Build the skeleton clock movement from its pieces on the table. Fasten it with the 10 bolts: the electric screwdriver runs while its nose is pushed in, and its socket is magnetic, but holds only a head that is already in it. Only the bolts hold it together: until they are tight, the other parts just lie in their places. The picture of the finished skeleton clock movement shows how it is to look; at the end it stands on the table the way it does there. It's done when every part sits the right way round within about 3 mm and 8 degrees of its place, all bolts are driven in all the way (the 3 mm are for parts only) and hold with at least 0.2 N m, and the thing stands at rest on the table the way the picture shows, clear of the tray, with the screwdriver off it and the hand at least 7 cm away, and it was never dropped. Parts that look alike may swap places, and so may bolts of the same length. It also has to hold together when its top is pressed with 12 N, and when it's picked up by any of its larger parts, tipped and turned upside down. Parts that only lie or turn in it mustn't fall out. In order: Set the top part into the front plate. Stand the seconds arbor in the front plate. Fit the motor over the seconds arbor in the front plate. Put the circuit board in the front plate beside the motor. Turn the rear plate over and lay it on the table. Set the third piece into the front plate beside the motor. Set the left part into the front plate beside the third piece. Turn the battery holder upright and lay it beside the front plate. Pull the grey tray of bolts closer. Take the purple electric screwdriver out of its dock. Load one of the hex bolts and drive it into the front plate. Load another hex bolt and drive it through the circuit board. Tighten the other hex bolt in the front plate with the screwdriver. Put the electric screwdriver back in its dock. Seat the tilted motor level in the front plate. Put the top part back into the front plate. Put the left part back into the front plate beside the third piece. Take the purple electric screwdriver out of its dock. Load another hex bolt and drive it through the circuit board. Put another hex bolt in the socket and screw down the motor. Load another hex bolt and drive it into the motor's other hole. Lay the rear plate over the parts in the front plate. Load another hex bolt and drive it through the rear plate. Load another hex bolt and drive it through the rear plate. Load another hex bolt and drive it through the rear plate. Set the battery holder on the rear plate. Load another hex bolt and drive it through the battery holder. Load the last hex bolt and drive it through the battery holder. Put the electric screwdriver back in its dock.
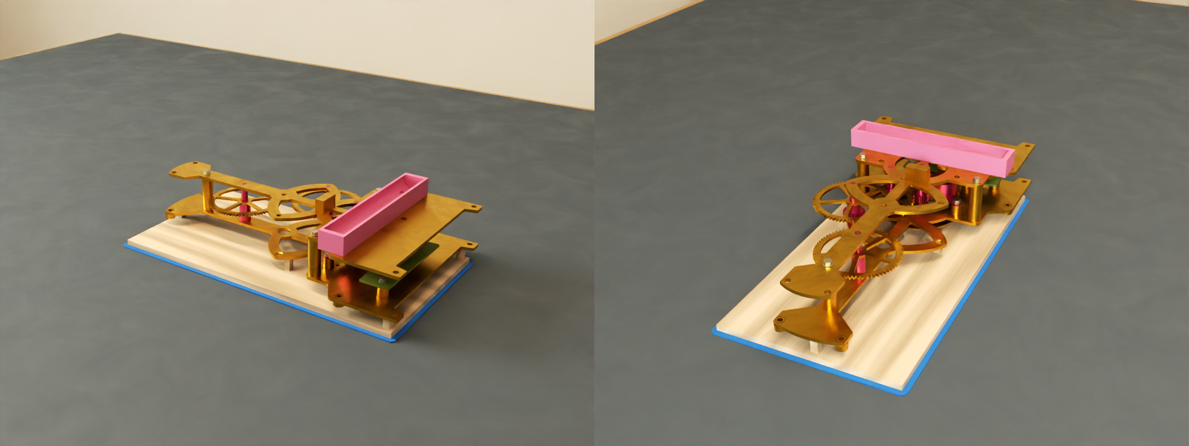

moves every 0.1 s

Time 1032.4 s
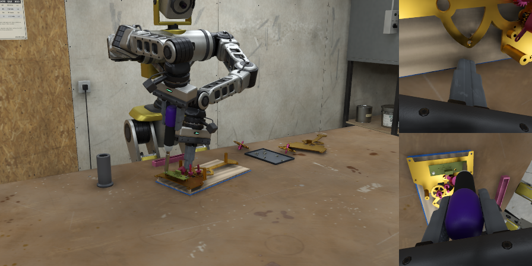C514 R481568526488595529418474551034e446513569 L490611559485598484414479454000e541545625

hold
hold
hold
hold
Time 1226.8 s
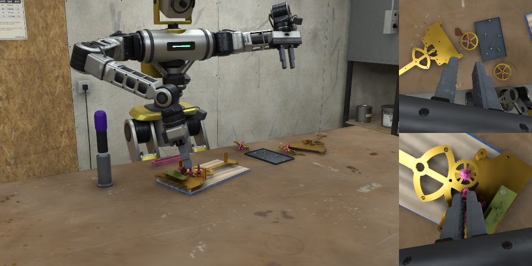C514 R492602538528596494495495400005e414525567 L580539625510590458403500476020e595515712

R500499500502495501500
R500499500503493501500
R501499500503492501500
R501499500503494501500
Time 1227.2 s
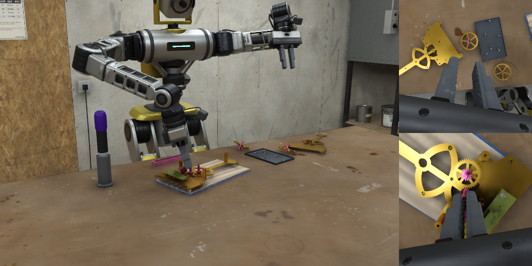C514 R492602537526596501505499400005e415525567 L580539625510590458403500476020e595515712

R500499500502496501500
R500500500501497500500
R500501499
hold
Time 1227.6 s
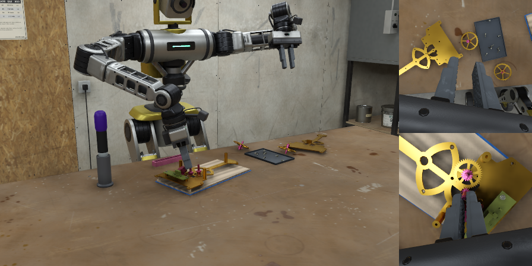C514 R492602537526597503509501400005e417526566 L580539625510590458403500476020e595515712

hold
hold
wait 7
R500500500500500500514
R500500500500500500505
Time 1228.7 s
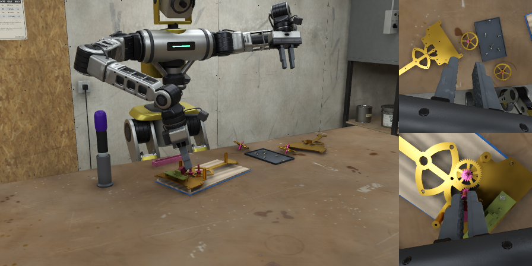C514 R492602537526597503509501400019e417526566 L580539625510590458403500476020e595515712

hold
hold
hold
R500498500
R500495500
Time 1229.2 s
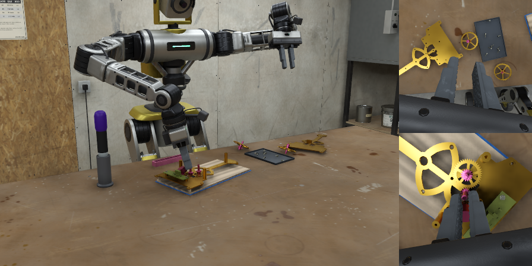C514 R492602537526597503509501400010e417526566 L580539625510590458403500476020e595515712

R500491500e500492499
R500487500
R500483501
R499480501
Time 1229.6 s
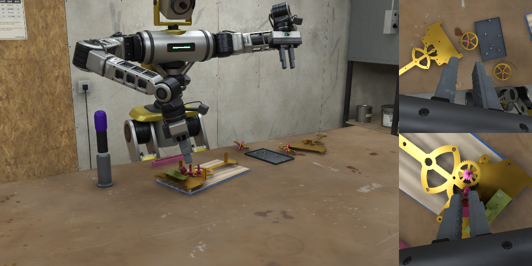C514 R492596537526596503509501400010e416522566 L580539625510590458403500476020e595515712

R500480500
R500482499
R500486500
R500491501500500500540
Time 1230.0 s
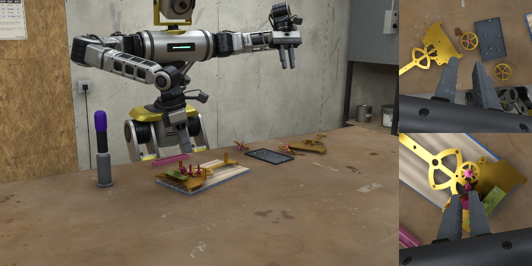C514 R492589537526597503509501400010e414519567 L580539625510590458403500476020e595515712

R500496501500500500540
R500500500500500500540
R500501500500500500514
R500500500
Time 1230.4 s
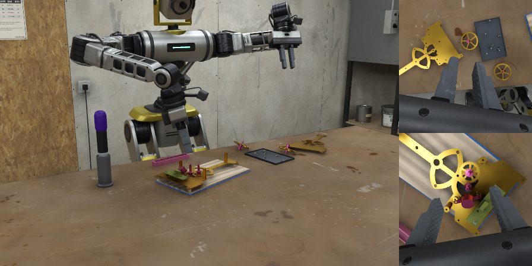C514 R492588537526596503509501400060e414519567 L580539625510590458403500476020e595515712

hold
hold
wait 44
R500501500500500500480
R495506501500499497500
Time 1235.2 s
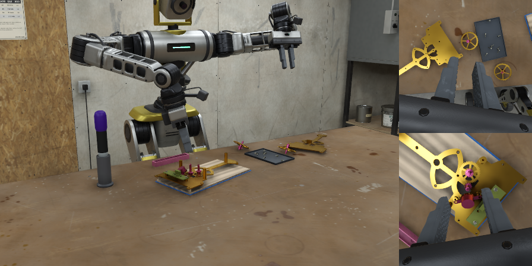C514 R492588538527596503509501400040e414519567 L580539625510590458403500476020e595515712

R488512501500499493500
R484515501500499491500
R485514501500499490500
R489511501500499492500
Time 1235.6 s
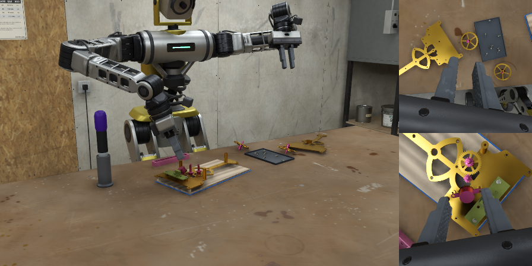C514 R486594538539592503510499401040e404523569 L580539625510590458403500476020e595515712

R491508501500500494500
R495504501
hold
R500500500
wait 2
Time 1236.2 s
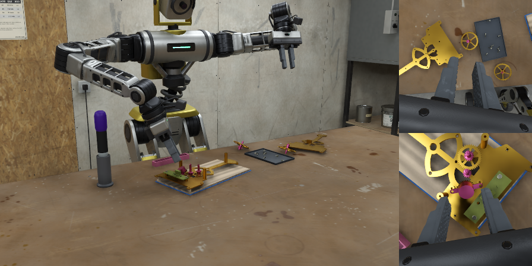C514 R484595538542590503510499401040e400525570 L580539625510590458403500476020e595515712

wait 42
R502503500500500500487
R505509500
R506511501
R504509501
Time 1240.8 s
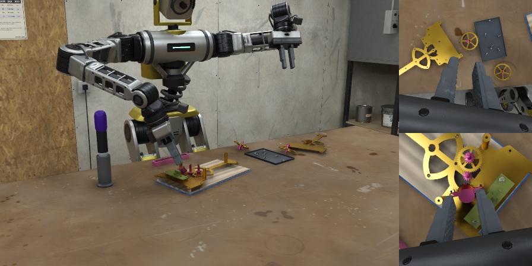C514 R486598538542591504510499401027e402527570 L580539625510590458403500476020e595515712

R502505500
hold
hold
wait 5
R501501500
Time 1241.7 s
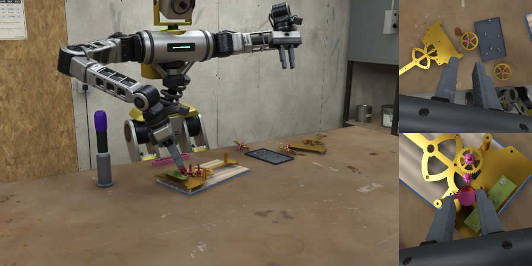C514 R486600538542591503510499401027e403527570 L580539625510590458403500476020e595515712

R502503500
R502504500
R502504499
R502504499
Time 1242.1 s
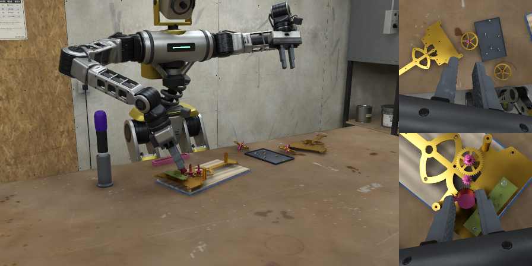C514 R487601538542591503510499401027e404528569 L580539625510590458403500476020e595515712

R503505500
R503505500
R502504500
R501503501
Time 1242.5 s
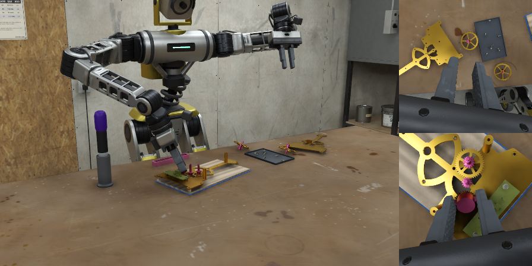C514 R488603538542591503510499401027e405529569 L580539625510590458403500476020e595515712

R501502501
hold
hold
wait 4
R500500500500500499473
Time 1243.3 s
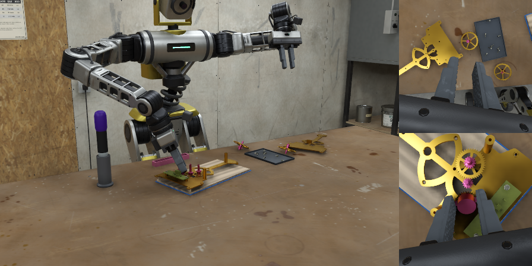C514 R488604538542590503510499401027e405529569 L580539625510590458403500476020e595515712

hold
hold
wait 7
R500500500500500501500
R499498499500500502500
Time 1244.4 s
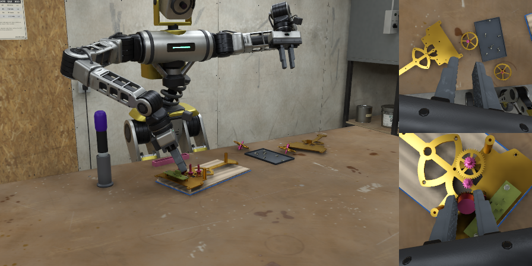C514 R488603538542591503510499401022e405529569 L580539625510590458403500476020e595515712

R499497499500500504500
R500498500499500507500
R501499500499500509500
R502500500499500510500
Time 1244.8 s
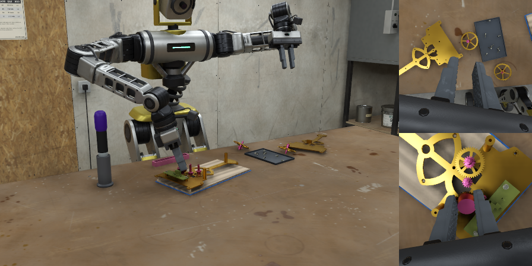C514 R488603538532595503510499401022e409527568 L580539625510590458403500476020e595515712

R502500500499500510500
R501500500499500510500
R501500500500501510500e519492497
R501499501500501510500
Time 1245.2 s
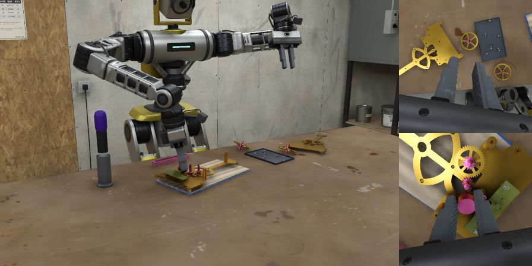C514 R489603538517598502510500400022e417524566 L580538625510590458403500476020e595515712

R501499501499500510500
R500500501499500510500
R500500500499500510500
R500500501499500510500
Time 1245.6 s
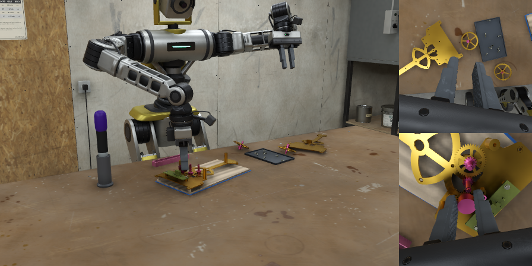C514 R489603539503600500510500400022e425522566 L580539625510590458403500476020e595515712

R500500501500500510500
R501500500501500510500
R501501500502500510500
R501501500502500510500
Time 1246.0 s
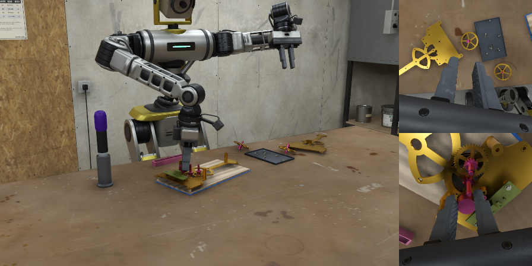C514 R489603539487599502509504401022e434522566 L580539625510590458403500476020e595515712

R501501500502500509500
R501500500502500508500
R501500500501500507500
R501500500501500505500
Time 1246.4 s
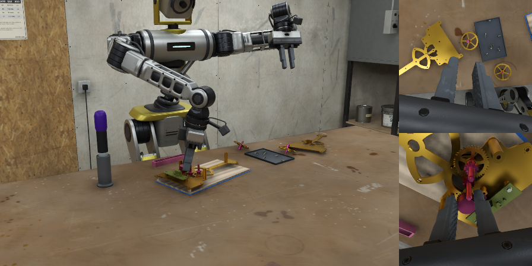C514 R490603539476597505509507401022e442524568 L580539625510590458403500476020e595515712

R500500500501500503500
R500501499500500502500
hold
hold
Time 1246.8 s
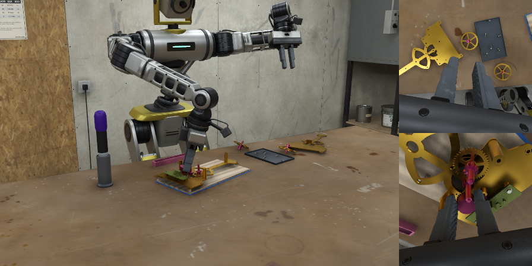C514 R490603539474596505509507401022e445525568 L580539625510590458403500476020e595515712

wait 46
R501500500
R501500499500500501500
R501500499501498501500
R501500500501494500500
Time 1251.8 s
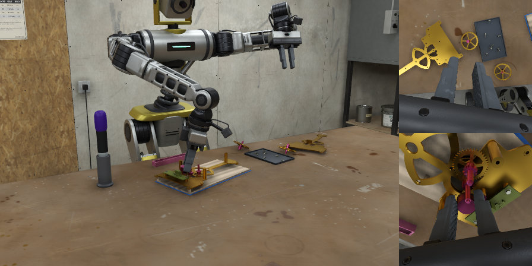C514 R490604538473596505510508401022e446525569 L580539625510590458403500476020e595515712

R501500500500497500500
R501500499499504500500
R501500499499508501500
R501500499498509501500
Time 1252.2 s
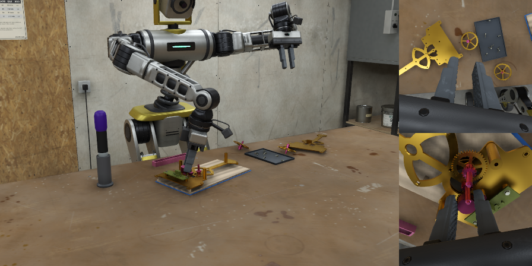C514 R490604538473596505507508401022e447526569 L580539625510590458403500476020e595515712

R500500500499503500500
R500500500501495499500
R500499500502492499500
R501499501502493500500
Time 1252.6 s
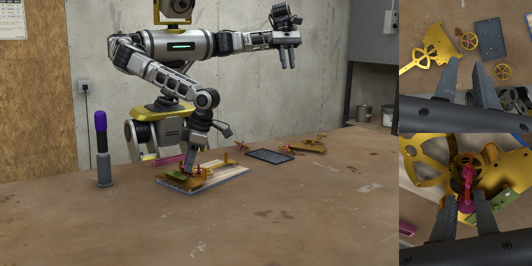C514 R491604538473596505510508401022e446526569 L580539625510590458403500476020e595515712

R501499500500499500500
R501500500499506500500
R500500500499506500500
R500500500500500500500
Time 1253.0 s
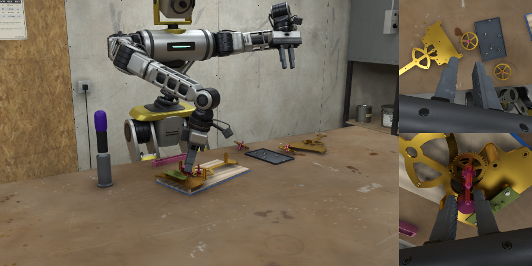C514 R491604538473596506506508400022e447526569 L580539625510590458403500476020e595515712

hold
hold
hold
hold
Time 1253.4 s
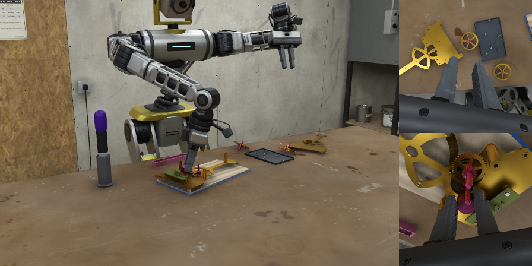C514 R491604538473596505508508401022e447526569 L580539625510590458403500476020e595515712

hold
hold
hold
hold
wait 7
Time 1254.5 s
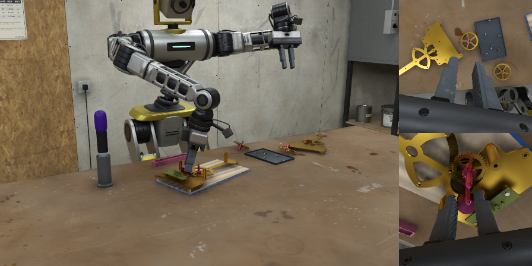C514 R491604538473596505508508401022e447526569 L580539625510590458403500476020e595515712

hold
hold
hold
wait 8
R500500500499500498500
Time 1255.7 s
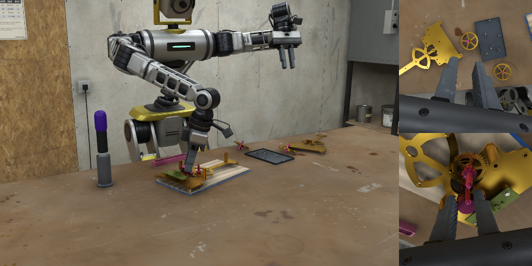C514 R491604538473596505508508401022e447526569 L580539625510590458403500476020e595515712

R500501501498500495500
R501501501498500494500
R501501501499500494500
R501501500500500495500
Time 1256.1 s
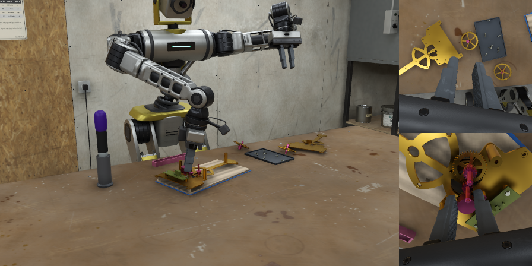C514 R491604538482598503508504400022e441524567 L580539625510590458403500476020e595515712

R501501499500500496500
R501501500499500496500
R501501501
R501501500500499498500
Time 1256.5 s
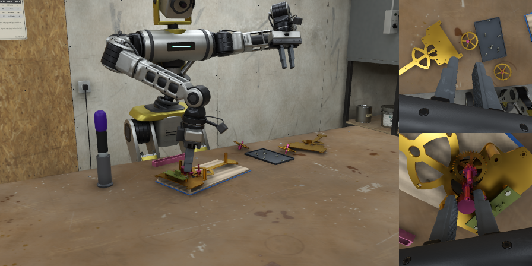C514 R491604539486599502509503400022e438524567 L580539625510590458403500476020e595515712

R500501499500500497500
R500501499499500496500
R500501500499500496500
R500501500499500496500
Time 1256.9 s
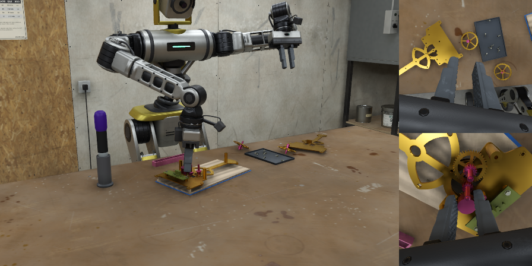C514 R491604539491600501509502400022e435524566 L580539625510590458403500476020e595515712

R500501500499500496500
hold
R500502500500500498500
hold
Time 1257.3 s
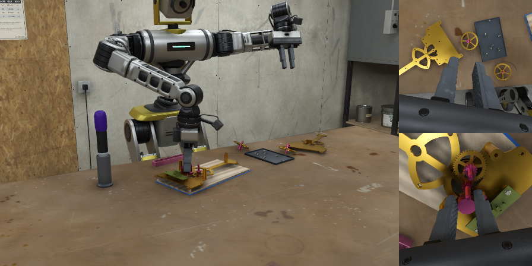C514 R490604539494600500509501400022e432523566 L580539625510590458403500476020e595515712

hold
hold
hold
hold
R500501499500500500500
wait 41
R500501500
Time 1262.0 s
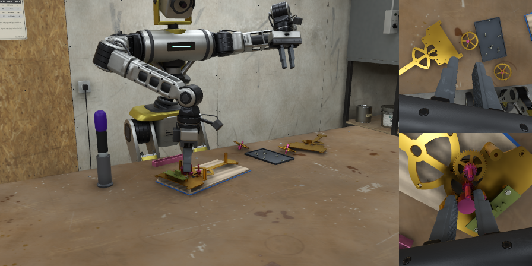C514 R490604539494600500509501400022e432523566 L580539625510590458403500476020e595515712

R500500500500500500515
R500500500500500500506
hold
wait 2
R500499500
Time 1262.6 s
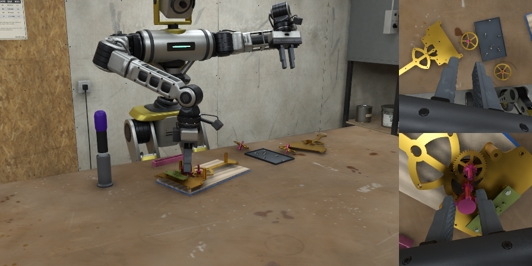C514 R491604539494600500509501400028e432523566 L580539625510590458403500476020e595515712

R500497500
R501494500
R500491500
R500486500
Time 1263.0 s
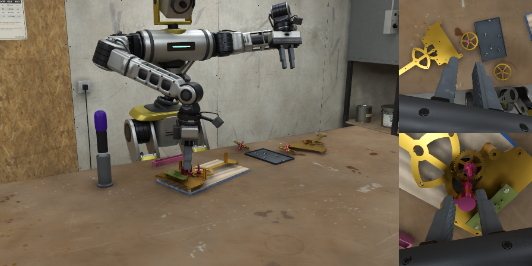C514 R491601539494600500509501400028e431522566 L580539625510590458403500476020e595515712

R500481500
R500479500
R500481500e498487500
R500484500 Le500502499
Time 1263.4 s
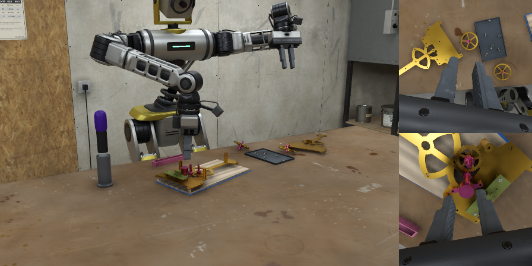C514 R491593539495600500509501400028e430517566 L580538625510590458403500476020e595514712

R500487500500500500532e499492501
R499493500
hold
hold
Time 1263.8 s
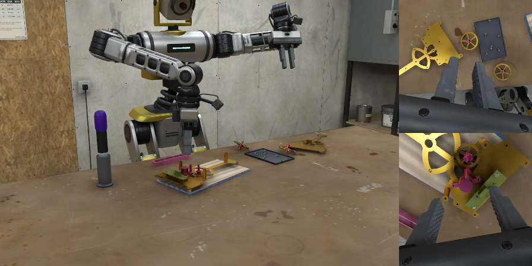C514 R490589538495600500509501400060e429515566 L580538625510590458403500476020e595516712

hold
hold
hold
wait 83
L500506497502504499540
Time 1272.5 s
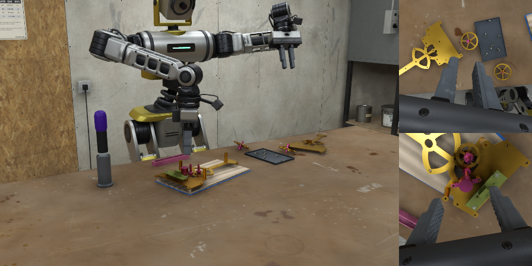C514 R490589538495600500509501400060e430515566 L580539625510590458403500476020e595516712

L500518493504511498540
L501530489506517497540
L501537486508522497517
L500542485509524497500
